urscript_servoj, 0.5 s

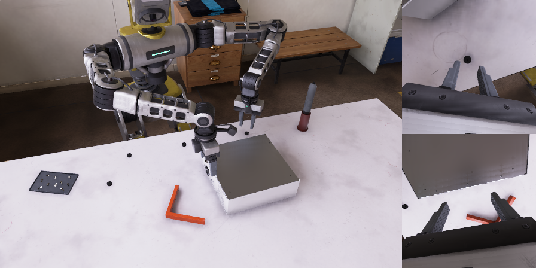R joints 98 12 -106 72 -77 75 -23, 518 -23 889, 2 8 -100, 98 -18 1, 84. L joints 95 69 -115 127 -101 73 7, 332 271 812, 0 0 -100, -78 -62 0, 36. Torso joints 354. Base. Camera 1214 -439 1710, -66 37 -65, 48 87 0
servoj([1.7161, 0.2117, -1.8448, 1.2490, -1.3403, 1.3085, -0.4009]) # right
rq_move(60) # right
servoj([1.6538, 1.2124, -2.0020, 2.2122, -1.7676, 1.2709, 0.1259]) # left
rq_move(172) # left
set_torso([0.354])
set_base([0.000, 0.000, 0.0000])

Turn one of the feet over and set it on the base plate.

servoj([1.5763, 1.1738, -2.0261, 2.1525, -1.8326, 1.1962, 0.1306]) # left
